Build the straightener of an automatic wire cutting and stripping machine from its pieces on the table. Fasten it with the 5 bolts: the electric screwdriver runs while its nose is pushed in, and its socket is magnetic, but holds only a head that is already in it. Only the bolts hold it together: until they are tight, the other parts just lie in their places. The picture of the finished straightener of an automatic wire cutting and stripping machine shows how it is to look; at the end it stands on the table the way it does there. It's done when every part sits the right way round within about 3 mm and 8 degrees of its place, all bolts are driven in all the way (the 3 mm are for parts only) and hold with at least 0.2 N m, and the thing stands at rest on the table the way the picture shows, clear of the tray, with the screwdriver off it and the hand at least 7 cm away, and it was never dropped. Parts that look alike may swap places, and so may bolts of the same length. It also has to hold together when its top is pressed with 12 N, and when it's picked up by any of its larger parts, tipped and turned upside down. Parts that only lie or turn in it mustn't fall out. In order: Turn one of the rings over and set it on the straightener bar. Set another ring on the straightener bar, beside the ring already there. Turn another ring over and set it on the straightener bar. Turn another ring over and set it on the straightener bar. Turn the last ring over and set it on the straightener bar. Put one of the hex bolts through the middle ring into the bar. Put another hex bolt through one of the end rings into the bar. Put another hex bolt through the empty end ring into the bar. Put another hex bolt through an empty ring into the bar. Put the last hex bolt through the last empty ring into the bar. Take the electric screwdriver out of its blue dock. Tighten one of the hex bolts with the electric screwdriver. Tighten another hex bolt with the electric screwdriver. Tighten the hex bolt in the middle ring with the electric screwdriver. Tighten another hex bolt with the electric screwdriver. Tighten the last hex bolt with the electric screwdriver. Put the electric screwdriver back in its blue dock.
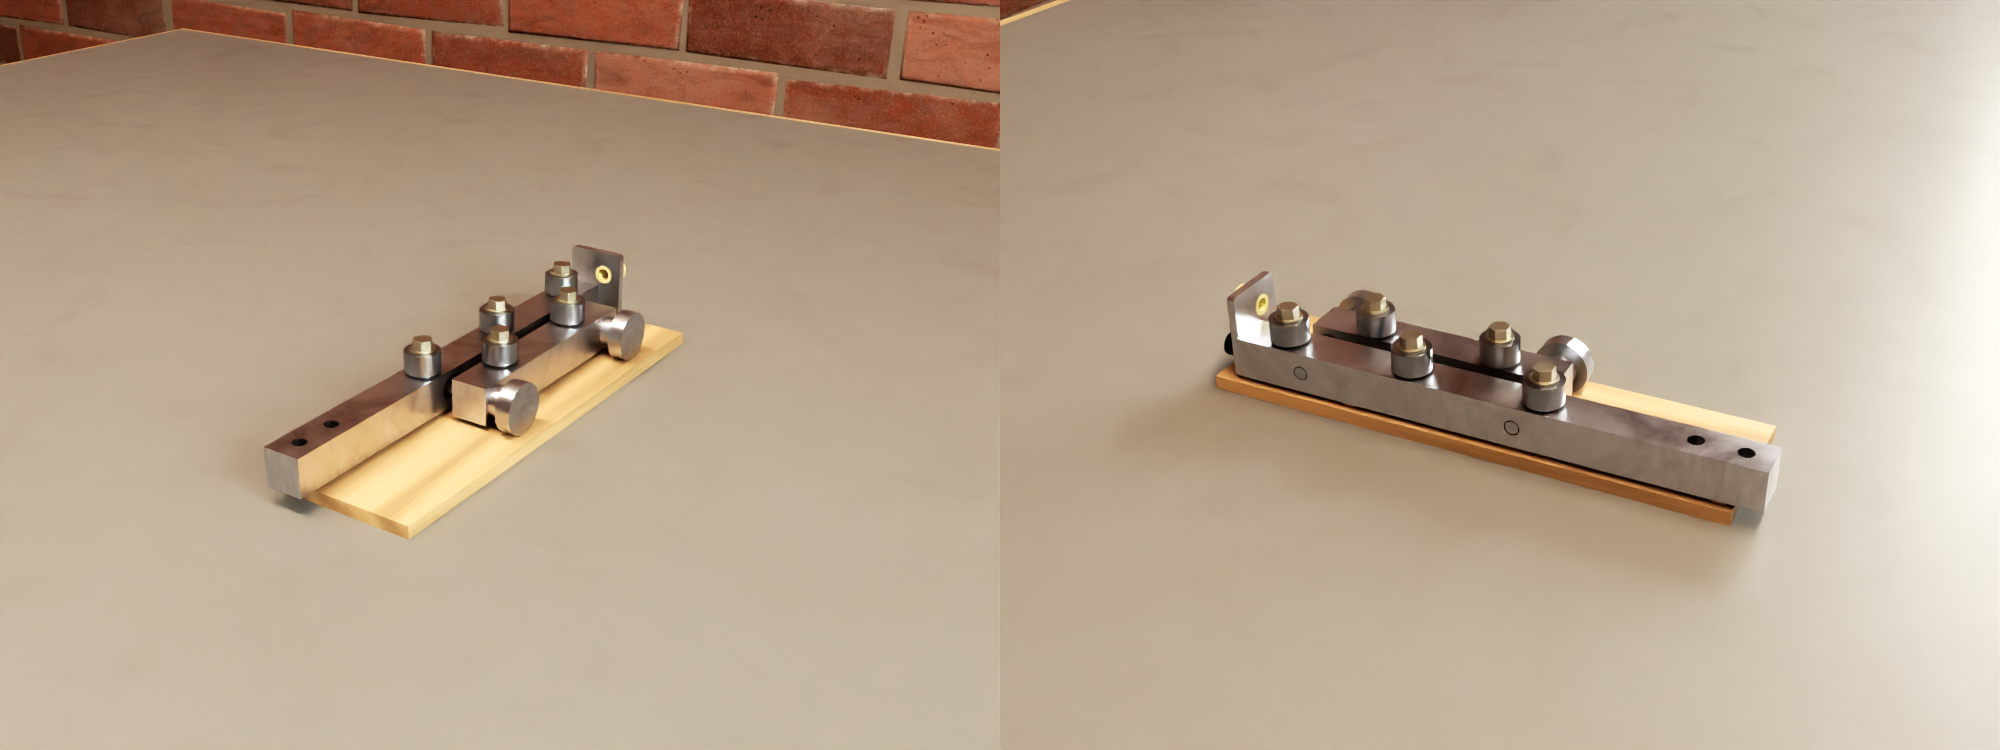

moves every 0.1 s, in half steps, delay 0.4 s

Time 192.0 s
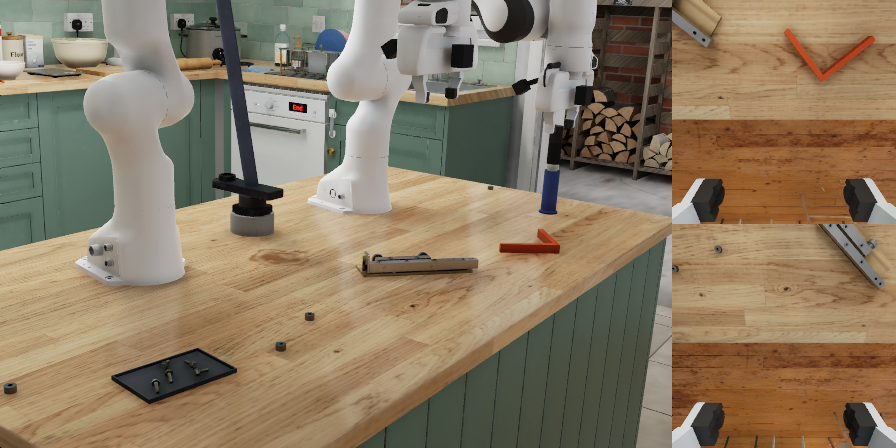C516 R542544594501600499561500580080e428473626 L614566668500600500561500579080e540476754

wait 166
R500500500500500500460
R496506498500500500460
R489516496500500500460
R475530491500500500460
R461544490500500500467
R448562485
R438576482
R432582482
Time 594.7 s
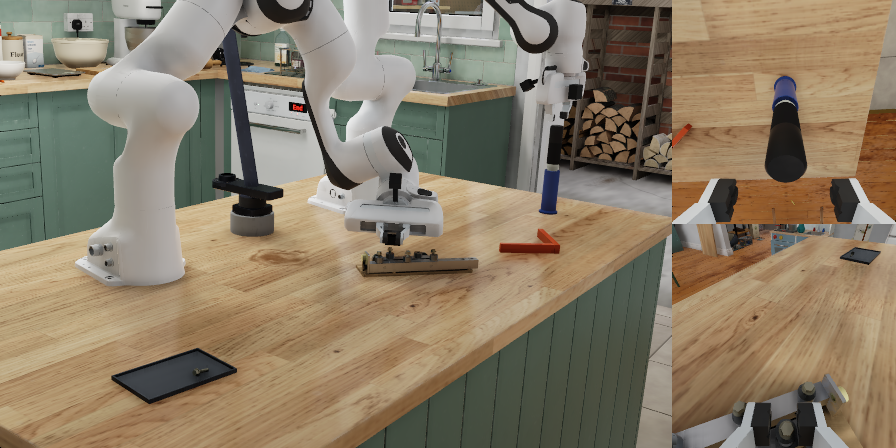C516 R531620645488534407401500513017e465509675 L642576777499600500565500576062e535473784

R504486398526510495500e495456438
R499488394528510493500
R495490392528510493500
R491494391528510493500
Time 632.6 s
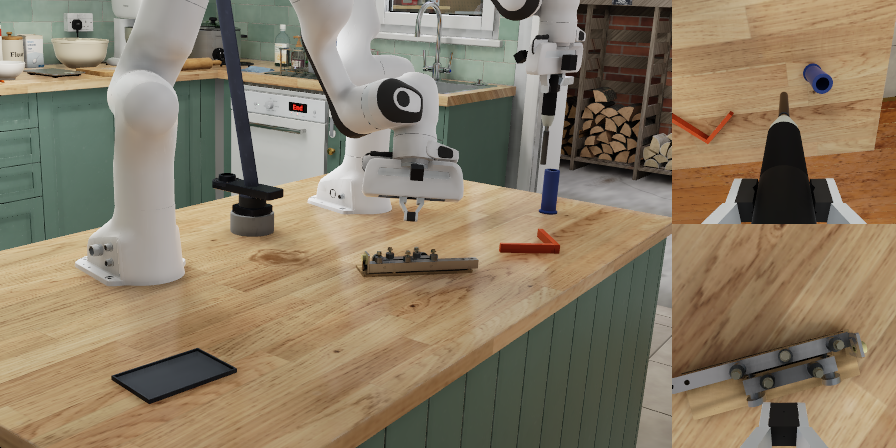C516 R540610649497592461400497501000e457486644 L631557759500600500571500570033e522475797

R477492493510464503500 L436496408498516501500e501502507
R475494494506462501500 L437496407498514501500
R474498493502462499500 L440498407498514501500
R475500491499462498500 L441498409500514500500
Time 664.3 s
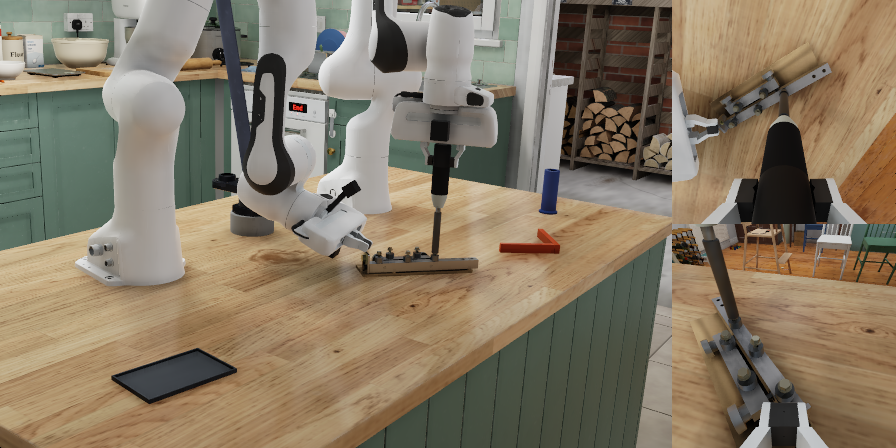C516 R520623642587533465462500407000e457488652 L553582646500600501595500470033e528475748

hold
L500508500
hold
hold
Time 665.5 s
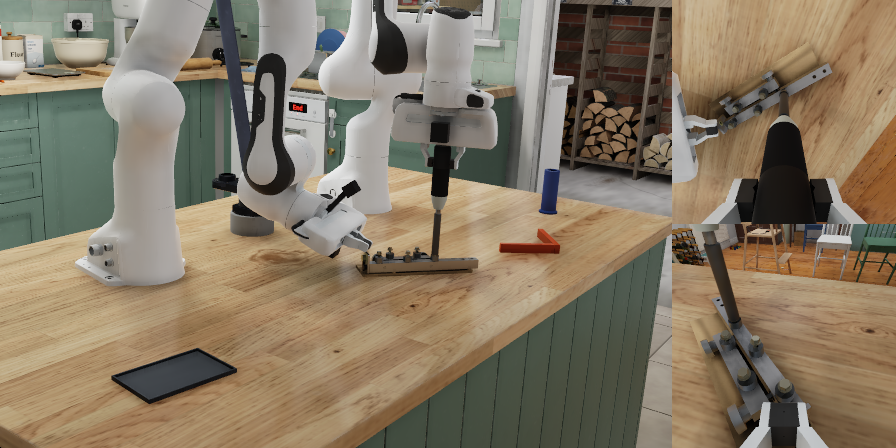C516 R520623642587533465462500407000e457488652 L553583646500600501595500470033e528476748

hold
hold
hold
hold
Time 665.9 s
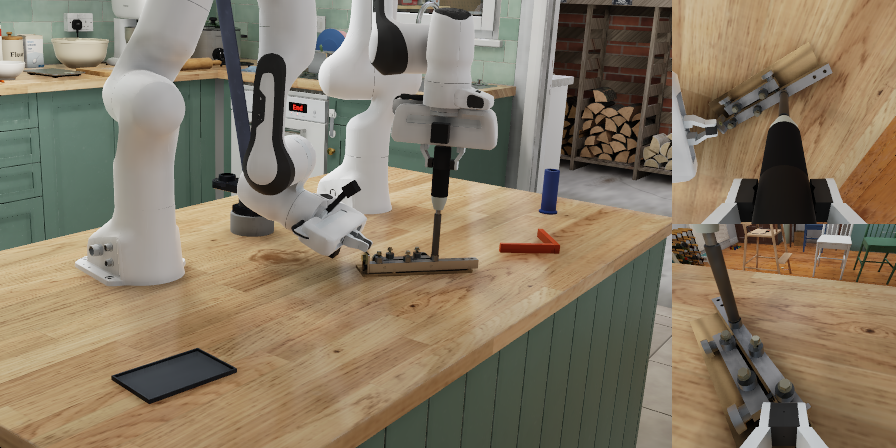C516 R520623642587533465462500407000e457488652 L553583646499600501596501471033e528476747

hold
hold
hold
hold
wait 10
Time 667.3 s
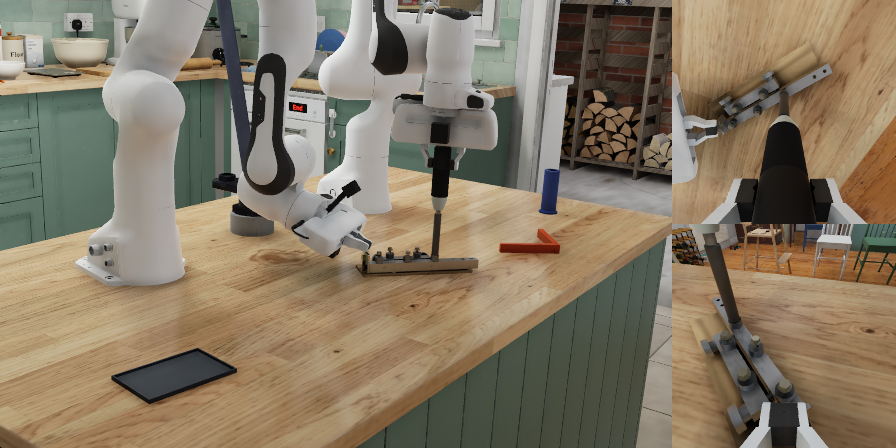C516 R520623642587533465462500407000e457488652 L553583646500600501595501470033e528476747

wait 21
L501504502
L501500502
L500496503
L498494501
L500492500
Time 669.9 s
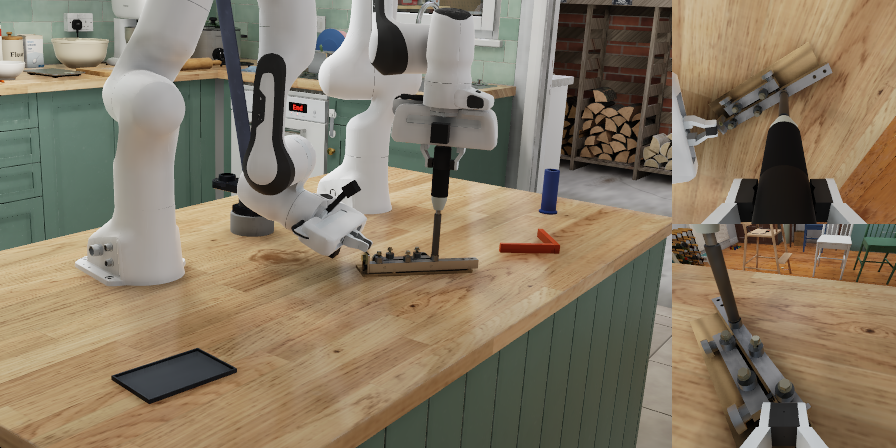C516 R520623642587533465462500407000e457488652 L553583646500600501595501470033e528476747

L500488500
L501480502
L500476500500498500500
L500480500500492500500
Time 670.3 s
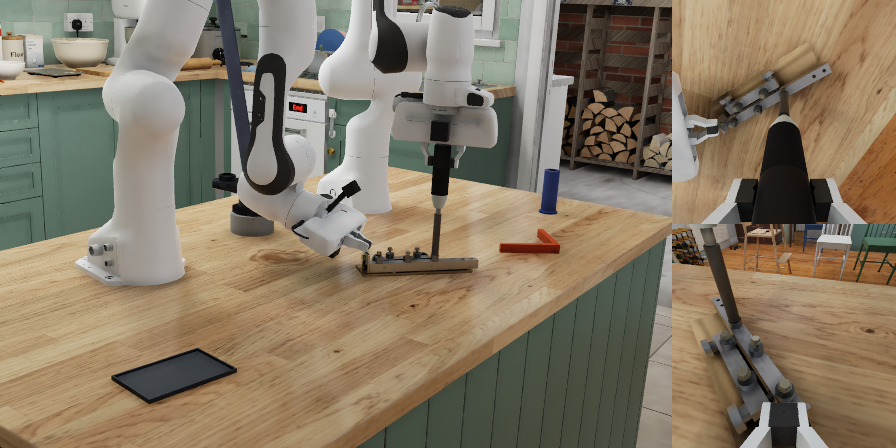C516 R520623642587533465462500407000e457488652 L553582646500600500595500470033e528475748

L497482500500486500500
L493480501500480500500
L487480503500474500500
L481482505500470500500
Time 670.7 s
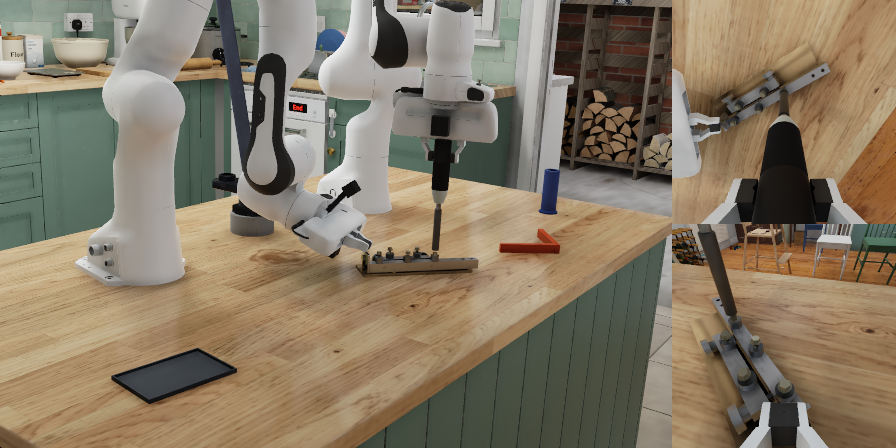C516 R520623642587533465462500407000e457488652 L553579646500600500596500471033e528475750

L477486506500470500500
L475488504501472502500
L478492504501476502500
L485496504500482500500
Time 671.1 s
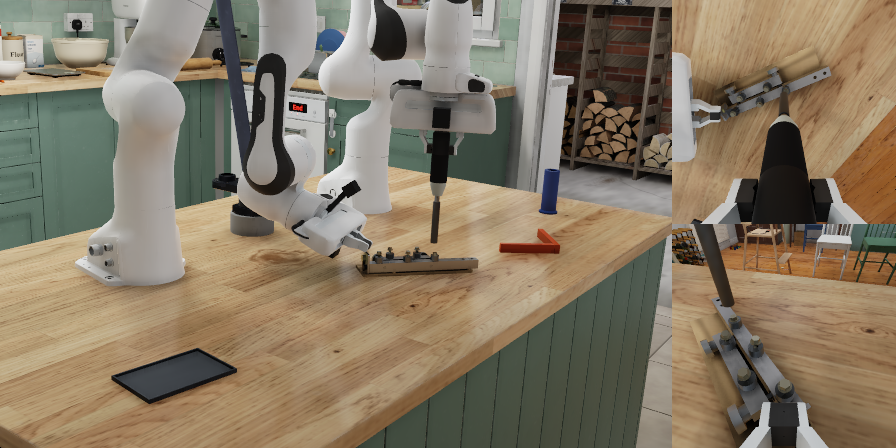C516 R520623642587533465462500407000e457488652 L552575646500600500599500484033e527474752

L490498503500488500500
L493502501500492500500
L496502501
hold
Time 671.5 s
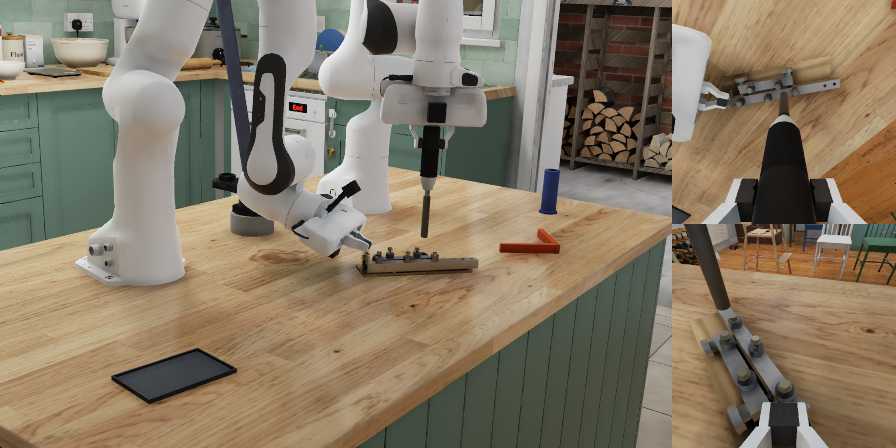C516 R520623642587533465462500407000e457488652 L546573648500600500600500507033e526473755

hold
hold
hold
hold
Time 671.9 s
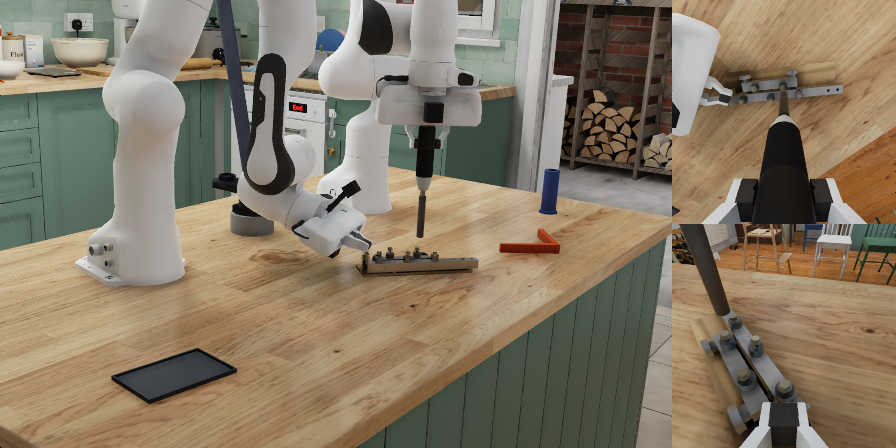C516 R520623642587533465462500407000e457488652 L545574648500600500599500512033e526473755

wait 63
L500498500500498500500
L498502501500494500500
L495506504500492500500
L495510504500486500500
L495512504500482500500
L497512502500484500500
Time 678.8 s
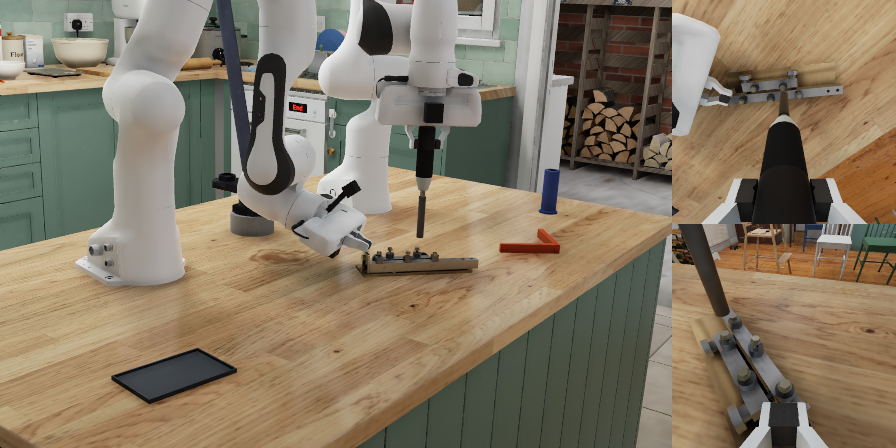C516 R520623642587533465462500407000e457488652 L545574648500600500599500513033e526473755

L498510501500492500500
L500508500500496500500
L500508500
L500506500
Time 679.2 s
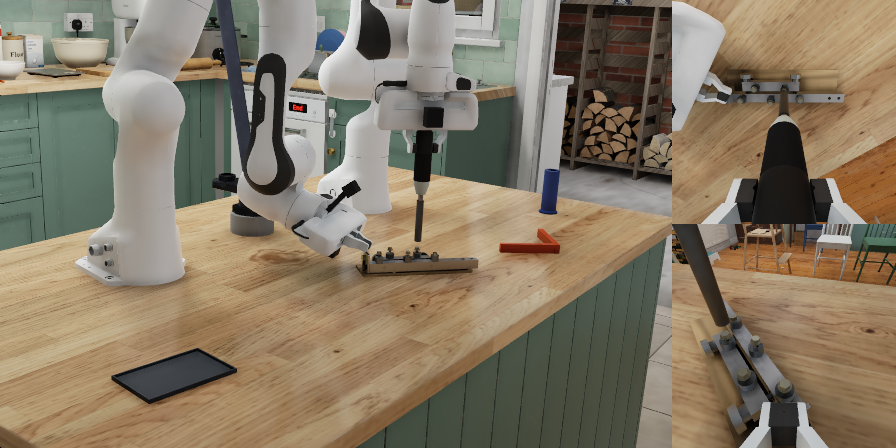C516 R520623642587533465462500407000e457488652 L544577649500600500597500524033e526473755

L501504502
L503502500
L503502500
hold
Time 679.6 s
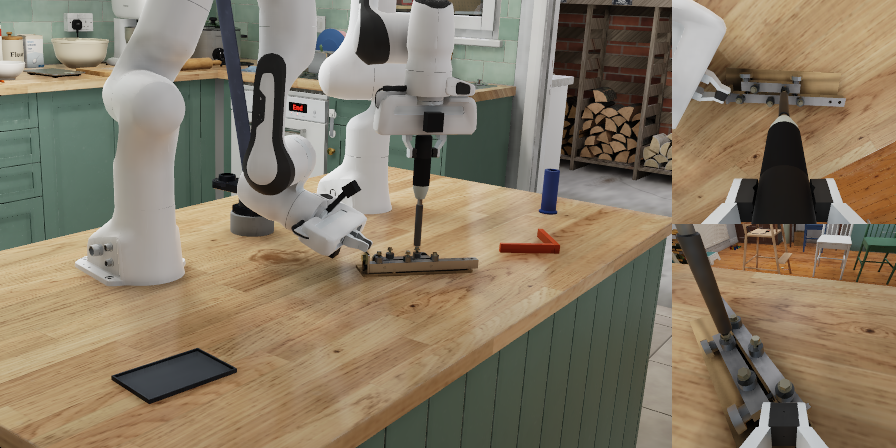C516 R520623642587533465462500407000e457488652 L544579649500600500596500527033e526474754

L502500503
hold
L502500503
L501502502
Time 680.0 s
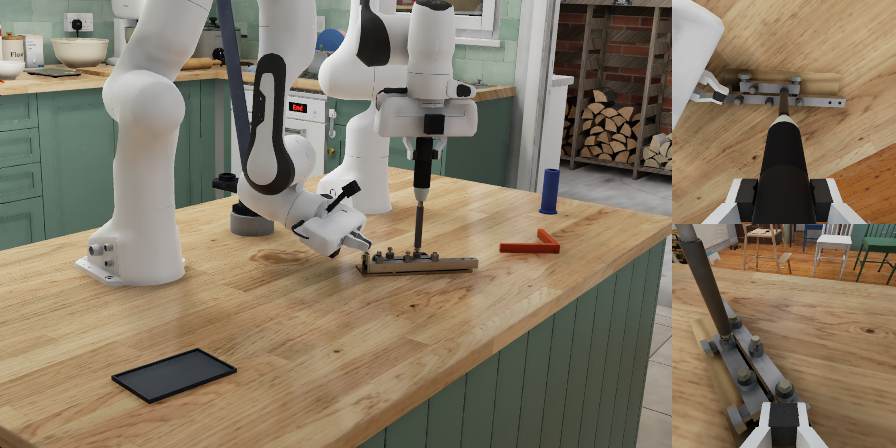C516 R520623642587533465462500407000e457488652 L544579649500600500596500527033e526474753

L500504500
L499508498
L497512500
hold
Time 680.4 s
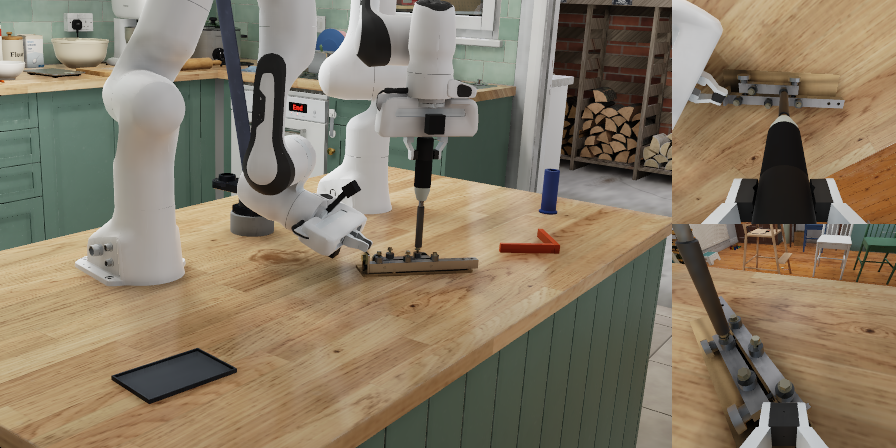C516 R520623642587533465462500407000e457488652 L545579649500600500596500527033e526474754

hold
L498504501
L501502502
hold
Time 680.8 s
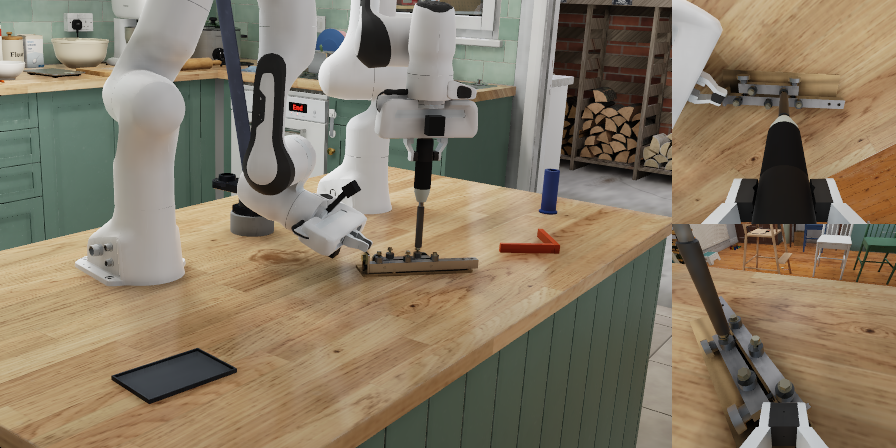C516 R520623642587533465462500407000e457488652 L545580649500600500596500527033e526474753

hold
hold
hold
hold
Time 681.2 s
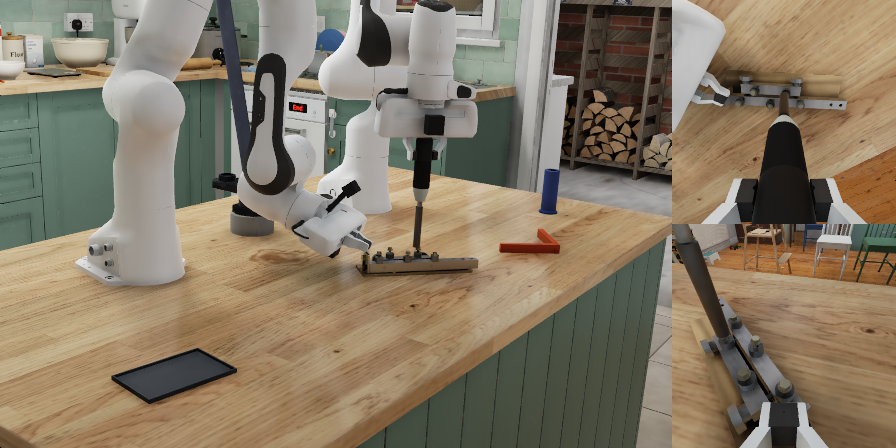C516 R520623642587533465462500407000e457488652 L544580649499600501596501527033e526474753

L500504500
L500500500
L500498500
L500498500
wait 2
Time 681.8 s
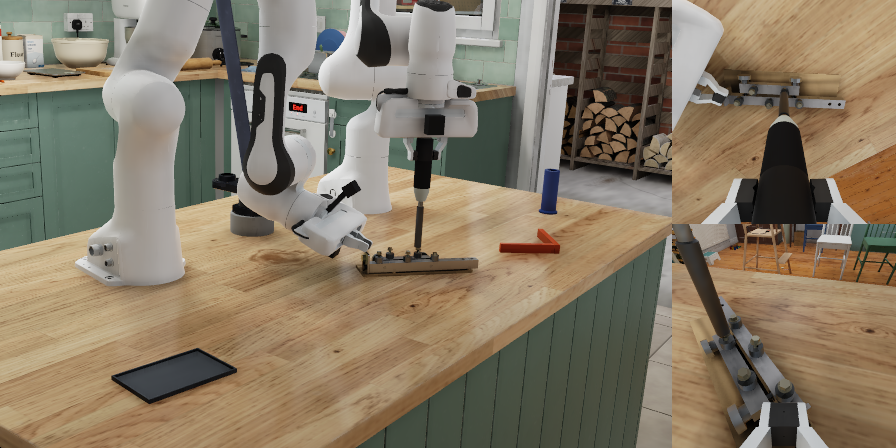C516 R520623642587533465462500407000e457488652 L545580649500600500596500527033e526474753

L500500500
L500502500
L500504500
hold
L500506500
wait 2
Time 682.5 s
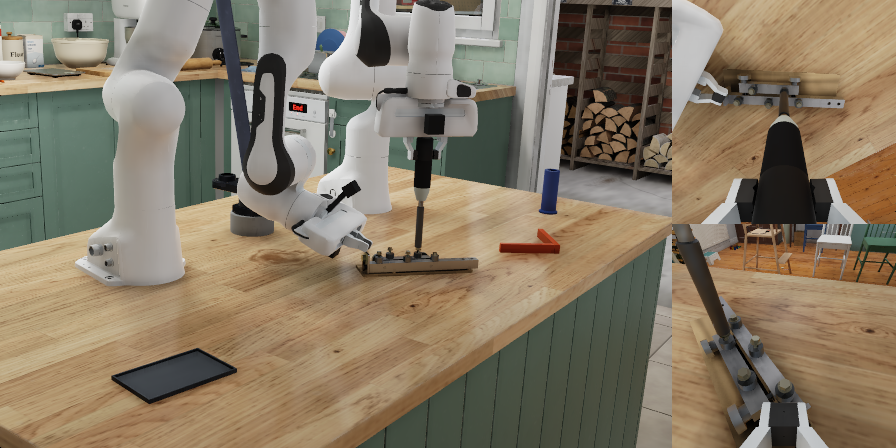C516 R520623642587533465462500407000e457488652 L545580649500600500596500527033e526474754

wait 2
L501502502
L501494502
L500486500
L500476497
L500468497
L502472496
L503482495
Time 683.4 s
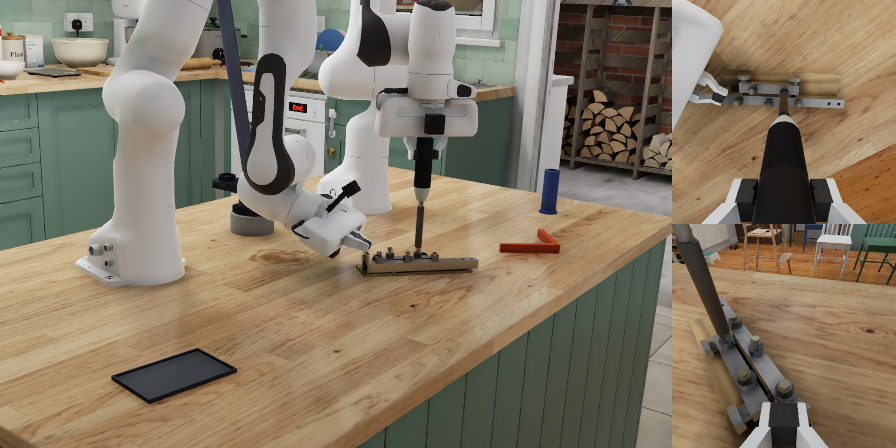C516 R520623642587533465462500407000e457488652 L545579649500600500596500527033e526474754

L504492492
L504498492
L501502494
hold
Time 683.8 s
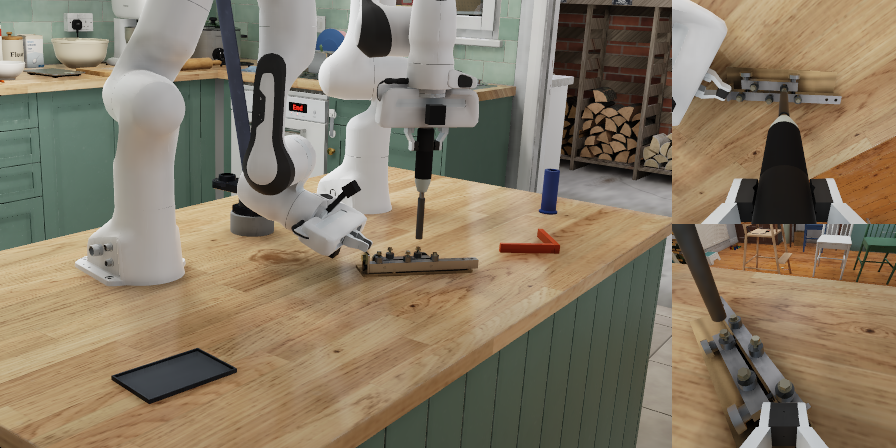C516 R520623642587533465462500407000e457488652 L545574649500600500596500527033e526473756

hold
hold
hold
hold
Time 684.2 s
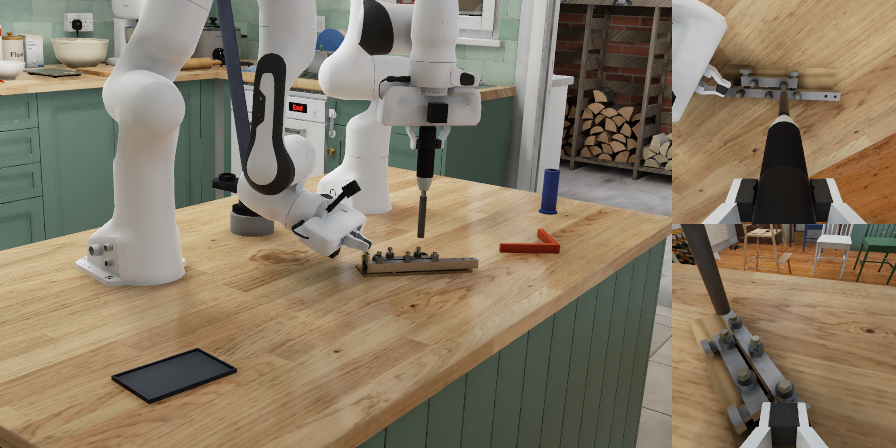C516 R520623642587533465462500407000e457488652 L546574648500600500596500527033e526474755

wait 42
L500498500500502500500
L500498503500506500500
L497500505500512500500
L498502507500520500500
L498506507500526500500
L499508506500530500500
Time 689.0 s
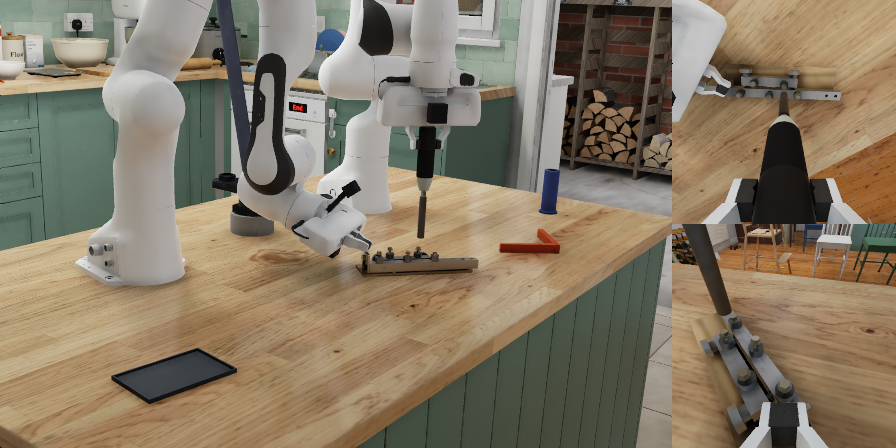C516 R520623642587533465462500407000e457488652 L545574647500600500597500526033e526474755

L498510504500530500500
L500508503500528500500
L500506503500520500500
L500504500500512500500
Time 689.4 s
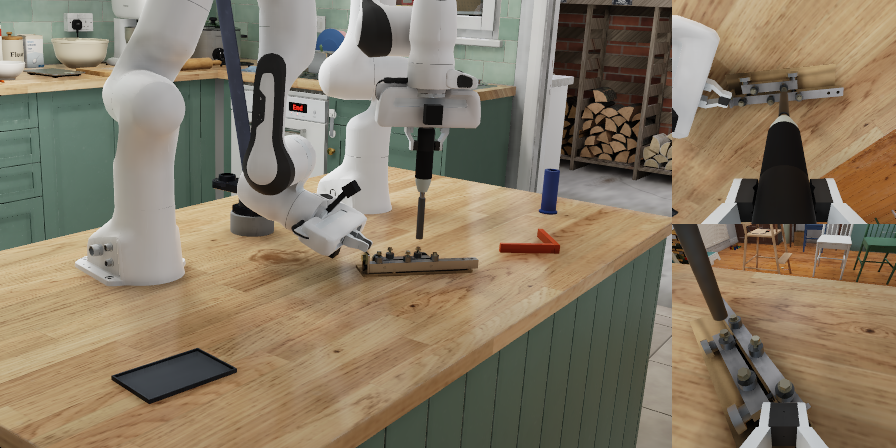C516 R520623642587533465462500407000e457488652 L545575649500600500600500507033e526473755

L500506500500506500500
L502508499
L500508500
L500506500
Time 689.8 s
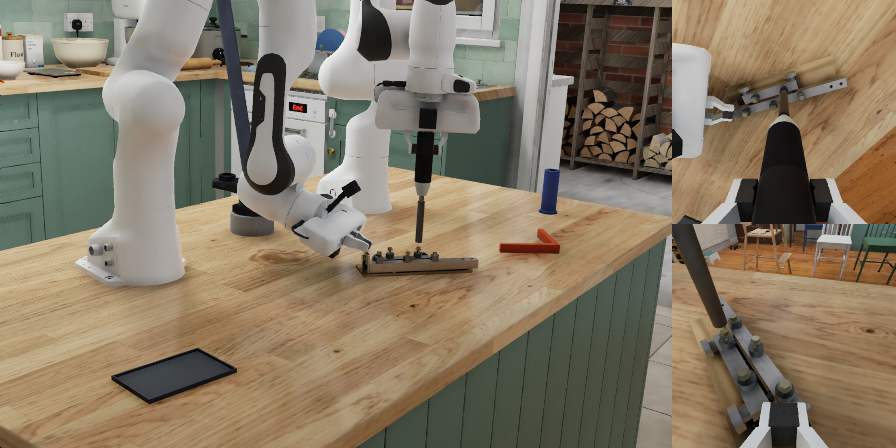C516 R520623642587533465462500407000e457488652 L545577649500600500600500491033e526473755

L500504500
L500502500
hold
L500500500
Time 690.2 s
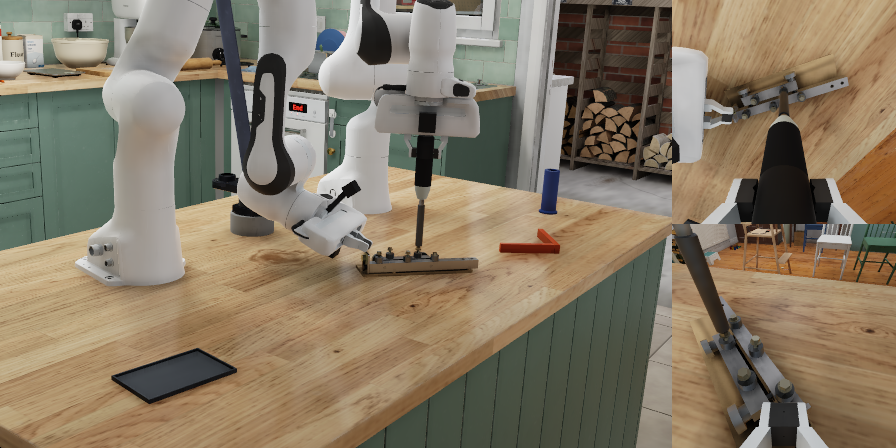C516 R520623642587533465462500407000e457488652 L545579649500600500599500490033e526474754

L498500501
L500500503
L500502503
L500504500
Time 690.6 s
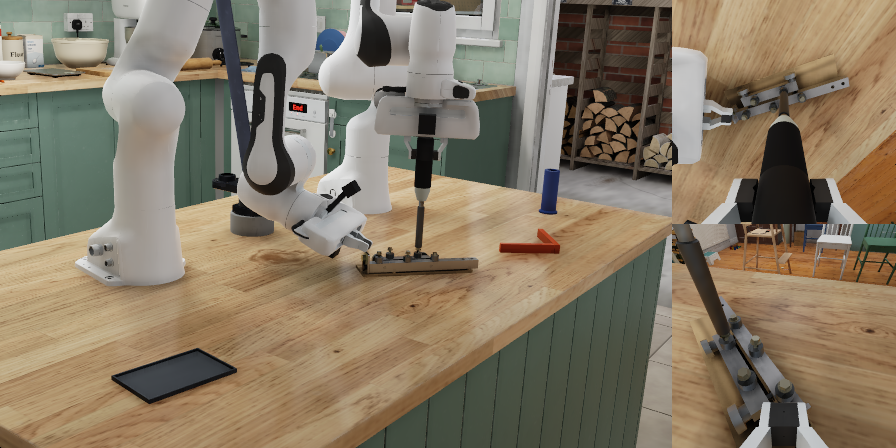C516 R520623642587533465462500407000e457488652 L545580649500600500599500490033e526474754

L500506500
L500510500
L500510500
hold
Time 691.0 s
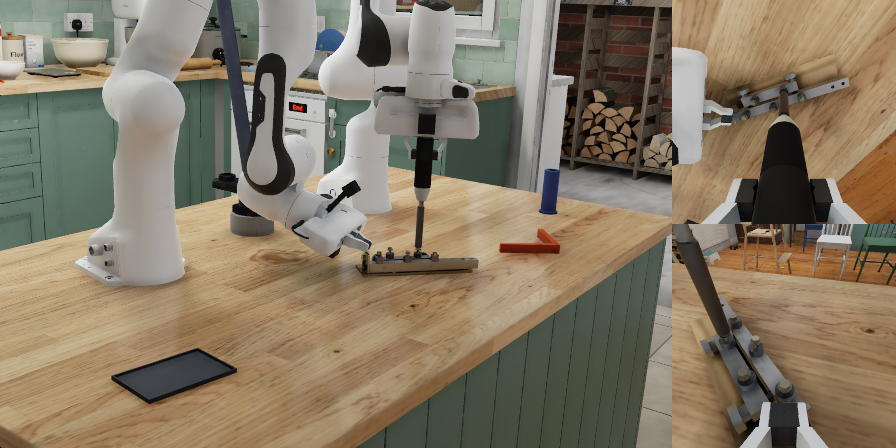C516 R520623642587533465462500407000e457488652 L545580649500600500599500490033e526474754

hold
L500498500
hold
hold
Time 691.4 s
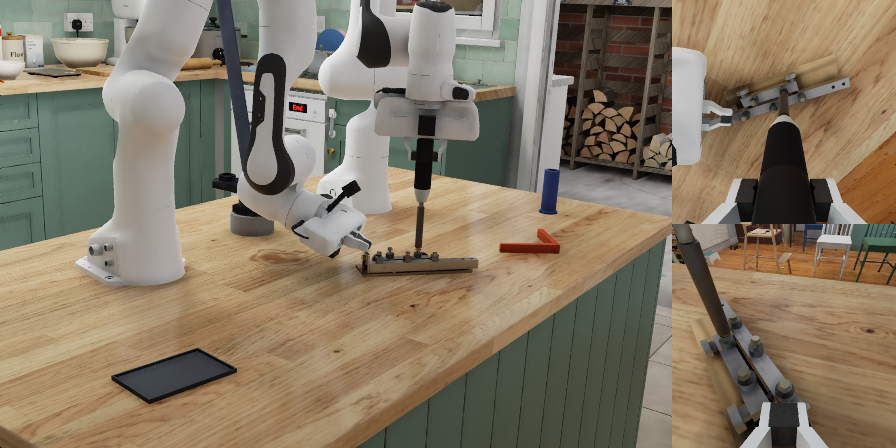C516 R520623642587533465462500407000e457488652 L545580649500600500599500490033e526474753

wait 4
L500502500
L499504498
L499506498
L498508501500502500500
hold
L501508502
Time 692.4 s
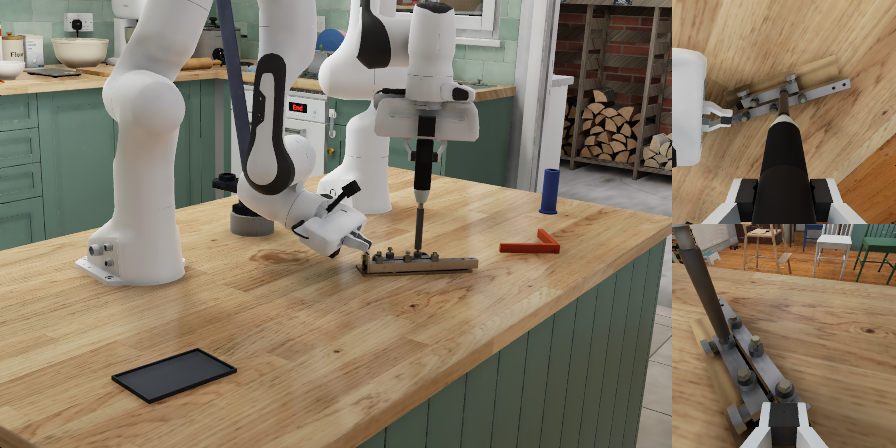C516 R520623642587533465462500407000e457488652 L545581650500600500599500490033e526474753

hold
hold
L498508501
hold
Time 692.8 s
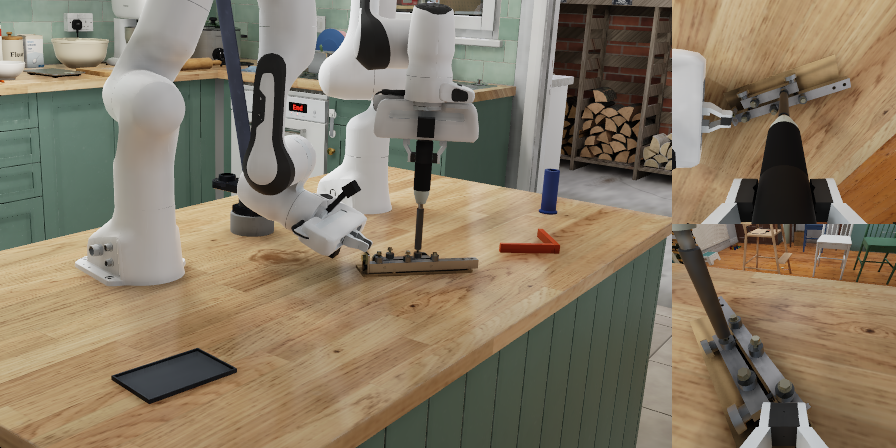C516 R520623642587533465462500407000e457488652 L545581649500600500599500489033e526474753

hold
hold
L501508502
hold
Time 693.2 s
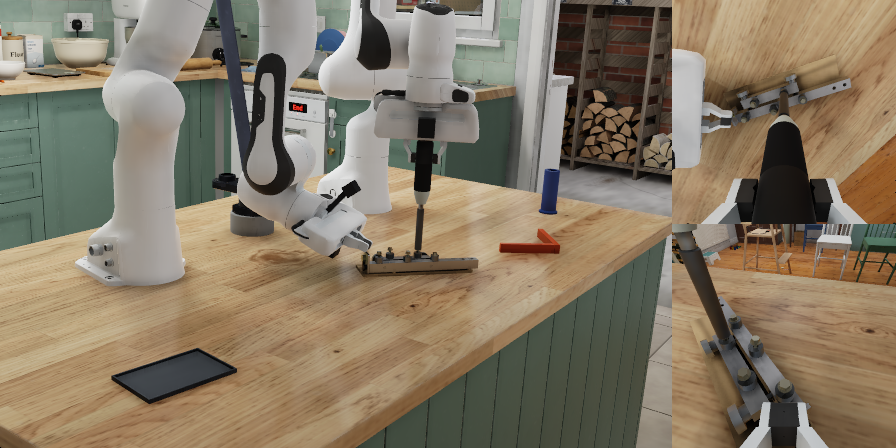C516 R520623642587533465462500407000e457488652 L545581649500600500599500489033e526474753

hold
L500508500
hold
hold
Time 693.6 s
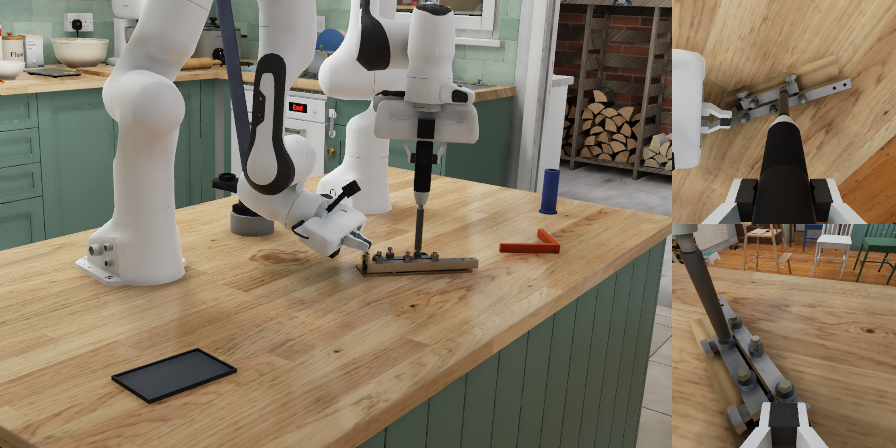C516 R520623642587533465462500407000e457488652 L545582649500600500599500489033e526474752

hold
L500508503
hold
hold
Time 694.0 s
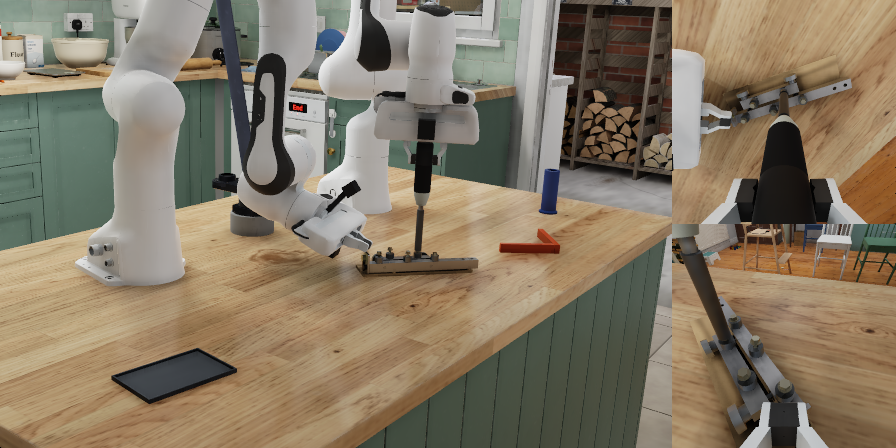C516 R520623642587533465462500407000e457488652 L545582649500600501599500489033e526474752

L500508500
hold
hold
L500508503
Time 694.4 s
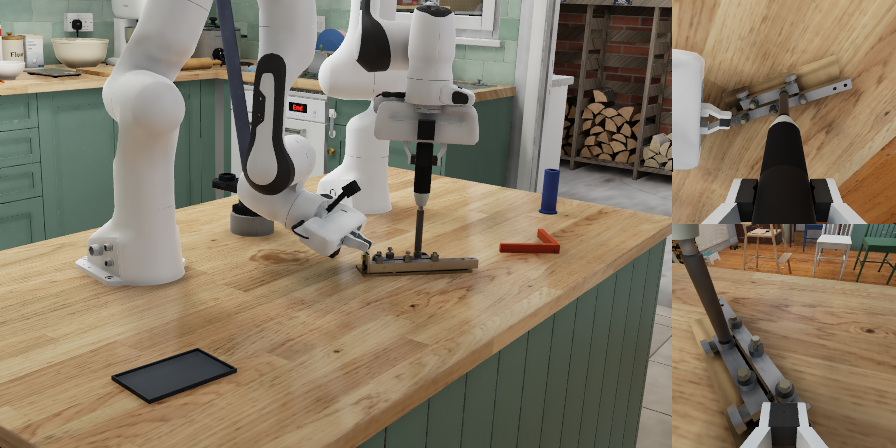C516 R520623642587533465462500407000e457488652 L545582649500600500599500489033e526474752

hold
hold
hold
L500508500
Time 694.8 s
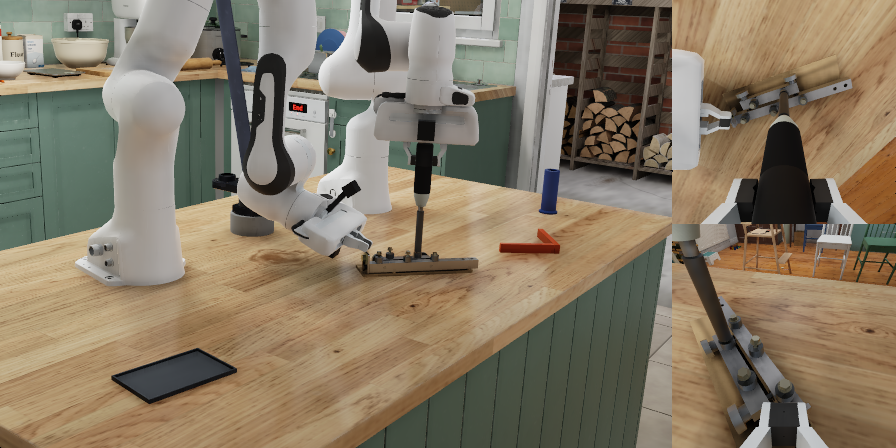C516 R520623642587533465462500407000e457488652 L545582649500600501599500489033e526474752

hold
L500508503
L500508503
L498510501
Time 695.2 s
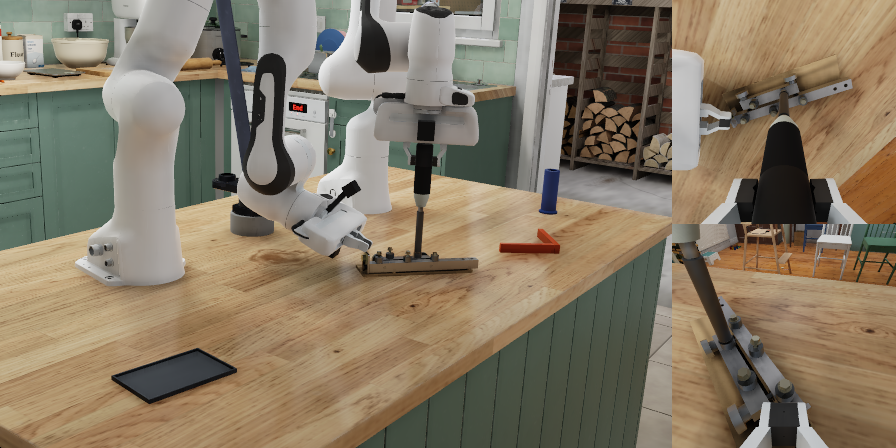C516 R520623642587533465462500407000e457488652 L545583649500600500599500489033e526474752

hold
hold
hold
hold
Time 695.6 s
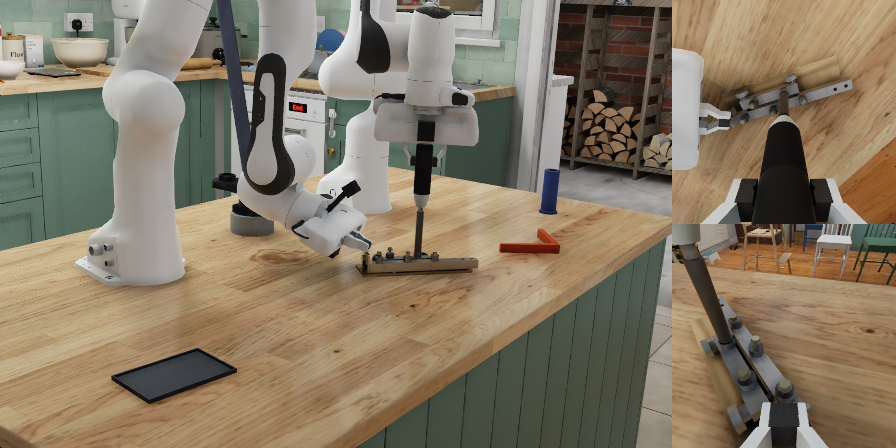C516 R520623642587533465462500407000e457488652 L545583649500600500599500490034e526474752

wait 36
L501506502
L501502502
L501498502
L498496501
L498494501
L498490501
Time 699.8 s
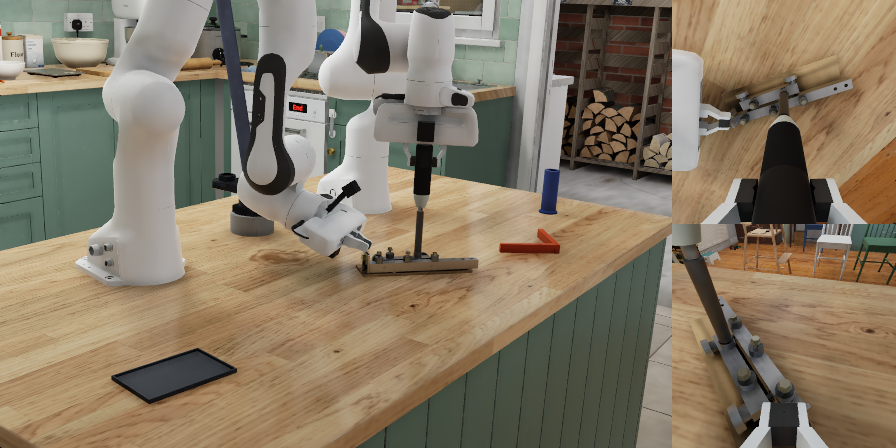C516 R520623642587533465462500407000e457488652 L545583649500600500599500489034e526474752

L500484500
L501478502
L500476500501496502500
L499474496500490500500
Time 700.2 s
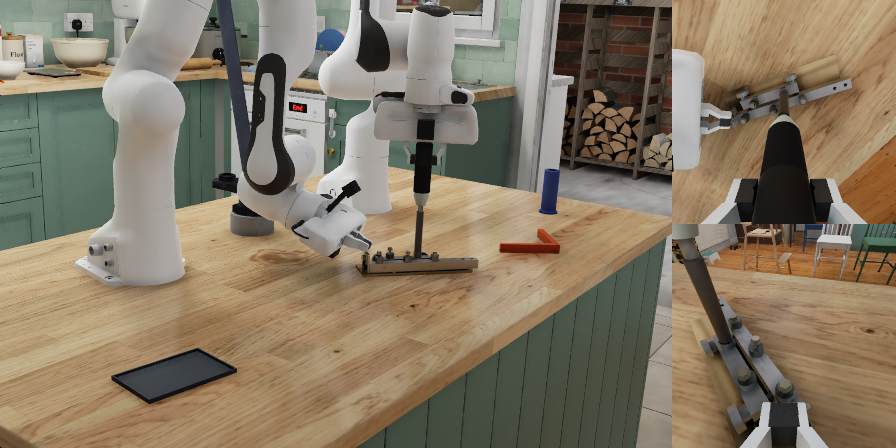C516 R520623642587533465462500407000e457488652 L545582650500600500599500489034e526474752

L494476489500488500500
L490478485500486500500
L486482478500484500500
L481486472500482500500
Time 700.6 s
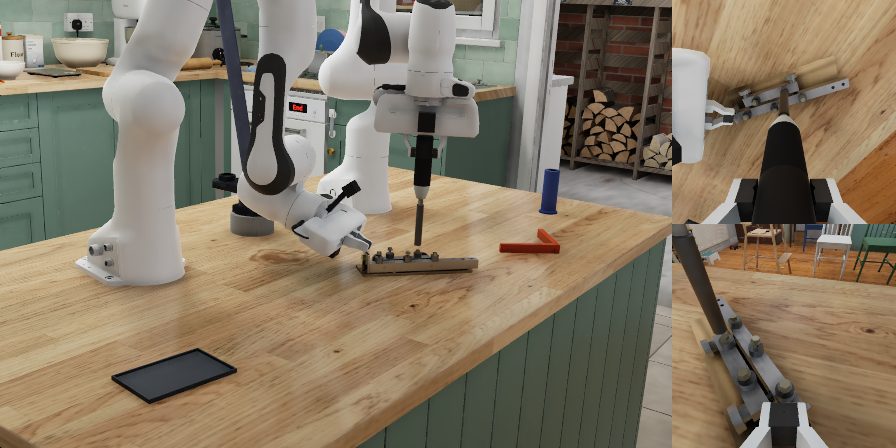C516 R520623642587533465462500407000e457488652 L544577649500600500600500493034e526473755

L481492472500482500500
L485496474500486500500
L491498482499492498500
L495504491500496500500
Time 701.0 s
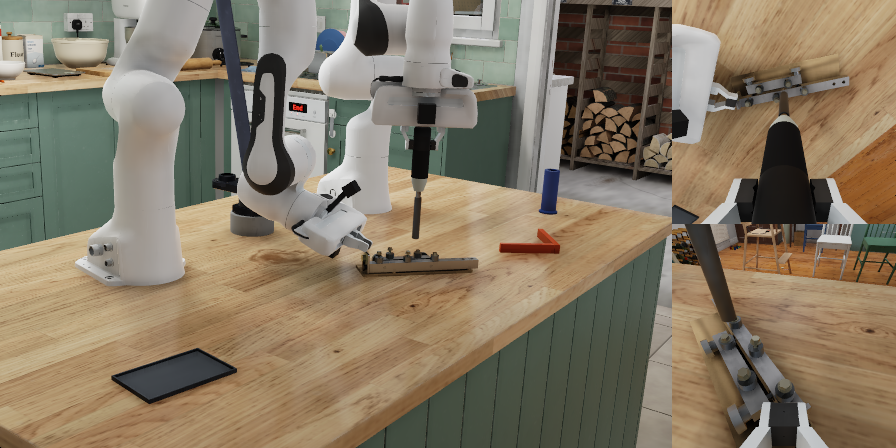C516 R520623642587533465462500407000e457488652 L542574646500600500600500503034e525474754

L498502497
hold
L500498500
hold
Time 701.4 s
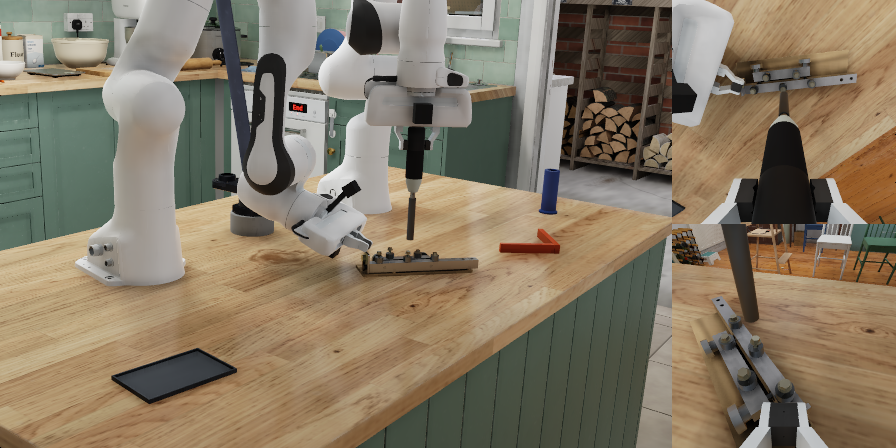C516 R520623642587533465462500407000e457488652 L539574641500600500599500512034e525475750

hold
hold
hold
hold
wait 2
